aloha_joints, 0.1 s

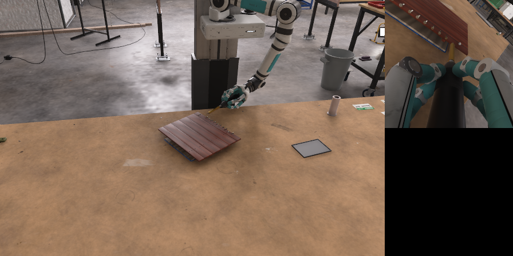R joints -51 87 113 -77 72 -51, 347 -17 61, 51 -83 -21, -84 -45 -30, 27, tips 0 -20 146, 20 -7 146, 12 19 146, -14 17 146, -20 -7 146. Torso joints 822. Base. Camera 1743 -397 864, -82 11 -56, 14 99 0
[-0.882, 1.524, 1.977, -1.346, 1.260, -0.897, 0.17, 0.000, -0.020, 0.146, 0.020, -0.007, 0.146, 0.012, 0.019, 0.146, -0.014, 0.017, 0.146, -0.020, -0.007, 0.146, 0.822, 0.000, 0.000, 0.000]

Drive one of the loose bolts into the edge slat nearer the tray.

[-0.906, 1.519, 1.975, -1.319, 1.252, -0.907, 0.08, 0.000, 0.005, 0.130, -0.013, 0.004, 0.122, -0.006, -0.010, 0.123, 0.008, -0.008, 0.123, 0.010, 0.005, 0.123, 0.822, 0.000, 0.000, 0.000]
